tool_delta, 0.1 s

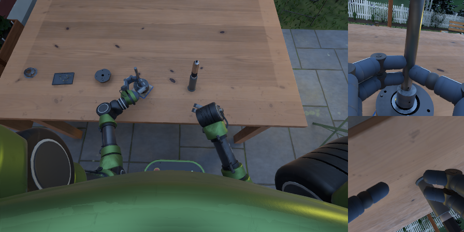R 141 753 321, -21 82 54, -91 -36 19, 40, tips 0 -29 129, 12 28 130, -12 28 131. L -182 727 492, 29 2 96, 96 -5 -29, 2, tips 0 11 129, 12 -8 130, -12 -8 131. Base. Camera 825, 0 93 36, 100 0 0

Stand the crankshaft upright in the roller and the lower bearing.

R500500500500500500501t500500500i500500500m500500500 L499500500500500500498t500490495i500511493m500511491 B500500500
